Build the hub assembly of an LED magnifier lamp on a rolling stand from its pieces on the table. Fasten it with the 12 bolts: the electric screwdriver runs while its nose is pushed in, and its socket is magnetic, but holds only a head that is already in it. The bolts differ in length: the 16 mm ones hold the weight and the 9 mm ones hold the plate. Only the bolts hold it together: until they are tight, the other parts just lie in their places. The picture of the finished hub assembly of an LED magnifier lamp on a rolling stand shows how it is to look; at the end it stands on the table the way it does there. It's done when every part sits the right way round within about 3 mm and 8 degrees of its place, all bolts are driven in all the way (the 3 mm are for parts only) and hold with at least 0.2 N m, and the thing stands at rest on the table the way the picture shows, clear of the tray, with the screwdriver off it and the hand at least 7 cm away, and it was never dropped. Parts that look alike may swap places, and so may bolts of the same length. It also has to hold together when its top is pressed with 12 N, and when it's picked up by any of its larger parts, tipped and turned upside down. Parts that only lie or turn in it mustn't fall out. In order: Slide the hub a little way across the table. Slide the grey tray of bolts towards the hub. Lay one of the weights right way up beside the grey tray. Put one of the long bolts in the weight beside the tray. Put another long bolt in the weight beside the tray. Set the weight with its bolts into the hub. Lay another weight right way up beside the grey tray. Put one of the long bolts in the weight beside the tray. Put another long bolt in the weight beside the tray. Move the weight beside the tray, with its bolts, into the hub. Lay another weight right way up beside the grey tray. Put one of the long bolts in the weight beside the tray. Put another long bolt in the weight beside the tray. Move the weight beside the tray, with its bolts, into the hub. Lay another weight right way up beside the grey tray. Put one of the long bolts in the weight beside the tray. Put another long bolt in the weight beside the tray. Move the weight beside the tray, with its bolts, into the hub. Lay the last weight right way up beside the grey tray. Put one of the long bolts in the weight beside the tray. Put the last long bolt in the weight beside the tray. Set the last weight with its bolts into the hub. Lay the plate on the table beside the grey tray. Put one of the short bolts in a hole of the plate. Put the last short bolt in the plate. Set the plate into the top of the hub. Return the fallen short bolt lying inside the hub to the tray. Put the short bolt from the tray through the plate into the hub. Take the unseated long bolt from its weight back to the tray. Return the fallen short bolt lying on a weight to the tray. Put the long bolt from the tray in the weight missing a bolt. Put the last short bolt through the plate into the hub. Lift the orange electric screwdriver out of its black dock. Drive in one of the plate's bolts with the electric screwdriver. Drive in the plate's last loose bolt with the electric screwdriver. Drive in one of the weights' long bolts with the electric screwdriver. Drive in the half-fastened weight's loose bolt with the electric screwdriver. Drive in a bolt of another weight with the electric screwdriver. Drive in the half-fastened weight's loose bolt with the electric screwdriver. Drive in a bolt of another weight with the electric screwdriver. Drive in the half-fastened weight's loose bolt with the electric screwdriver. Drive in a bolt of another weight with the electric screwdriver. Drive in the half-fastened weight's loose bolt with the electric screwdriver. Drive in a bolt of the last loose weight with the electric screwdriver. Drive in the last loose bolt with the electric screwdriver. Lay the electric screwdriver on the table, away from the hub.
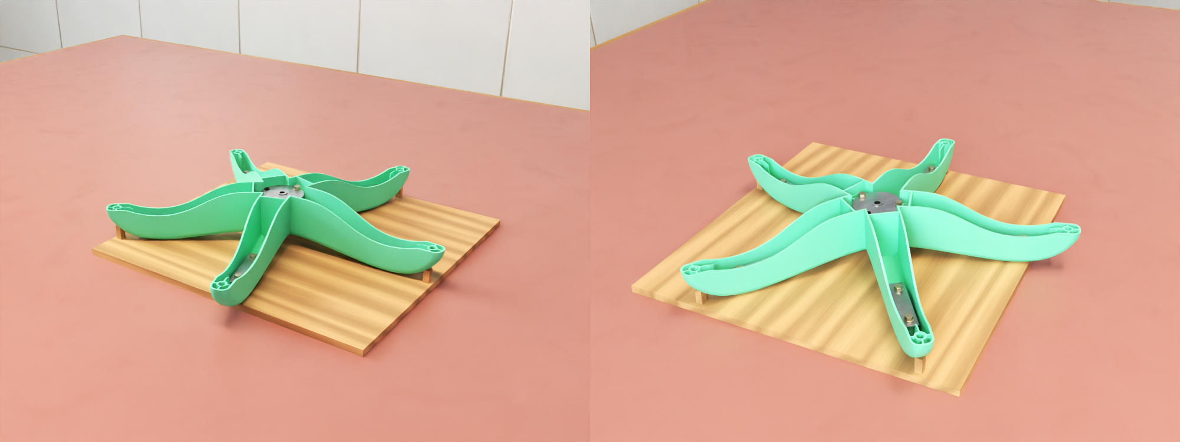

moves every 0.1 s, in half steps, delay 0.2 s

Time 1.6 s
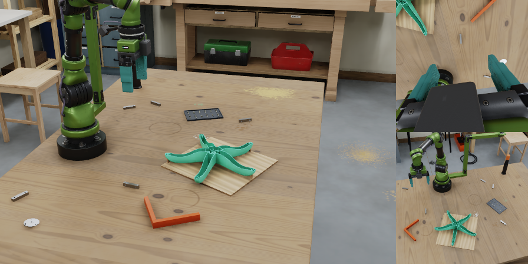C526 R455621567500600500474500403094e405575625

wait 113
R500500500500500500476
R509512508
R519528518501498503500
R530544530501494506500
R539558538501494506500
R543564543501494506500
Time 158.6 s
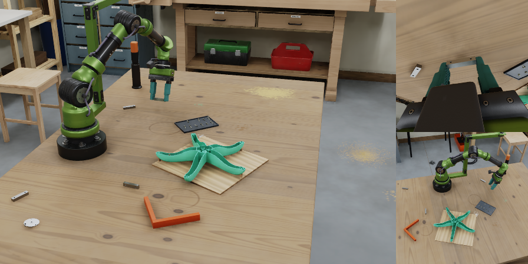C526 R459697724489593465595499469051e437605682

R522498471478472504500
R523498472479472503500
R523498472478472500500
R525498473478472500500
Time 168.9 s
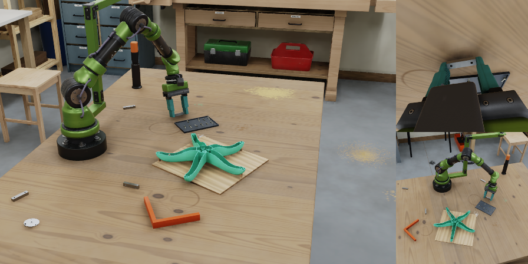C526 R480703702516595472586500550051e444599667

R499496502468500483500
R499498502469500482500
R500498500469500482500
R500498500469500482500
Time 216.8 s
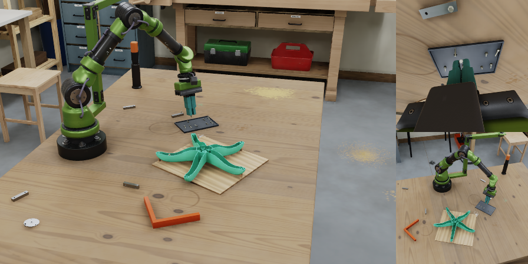C526 R492697689510598483587500550006e442593656

R475502519531500518500
R475502519533500519500
R476500518533500519500
R476500518531500518500
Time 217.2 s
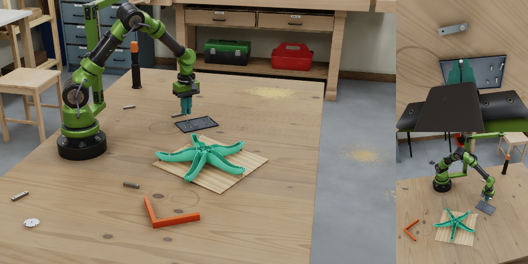C526 R486698694494599510586500550006e446593644

R477500520531500518500
R475498519531500518500
R476498518532500517500
R479498517530498516500
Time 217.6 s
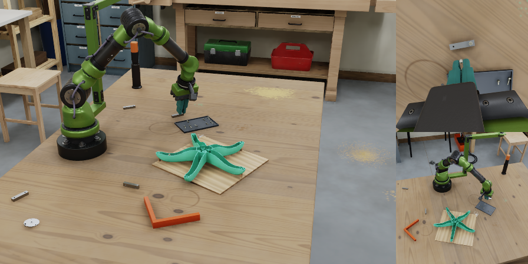C526 R481697698481592533586500550006e451596633

R481496514524498514500
R486498510517500511500
R492500504510500507500
R497500501503500502500
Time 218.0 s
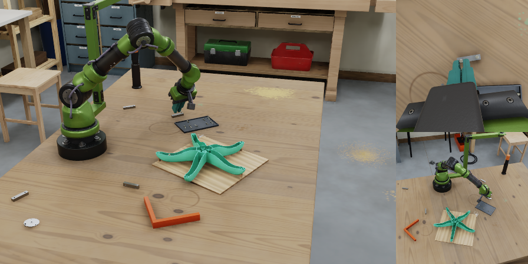C526 R476697701471582549586499551006e454601626

hold
hold
Re505508489
hold
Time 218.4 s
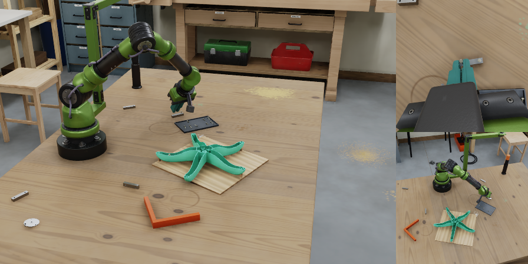C526 R475697702469579553586500551006e455603624

hold
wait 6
R500508500
R500524500
R500526500
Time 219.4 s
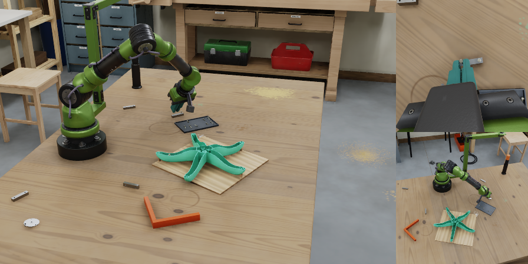C526 R475697702469579552586500551006e456604622

R500518500
R500512500
R500508500
R500506500
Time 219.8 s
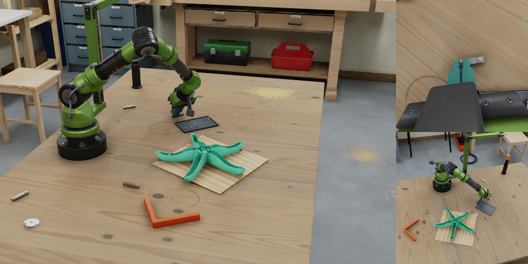C526 R475701702469579552586500551006e458606622

hold
hold
hold
Re503504492
